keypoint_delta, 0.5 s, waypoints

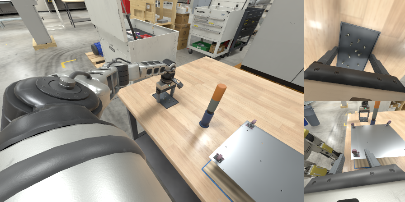R 349 348 -43, -50 45 74, 77 -16 62, 61. L 81 498 573, -1 100 1, -83 0 -56, 96. Base. Head 54 43. Camera 510, 0 68 74, 100 0 0

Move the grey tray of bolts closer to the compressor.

R500500500500500500500500500 L501457500507501505491501494 B500500500
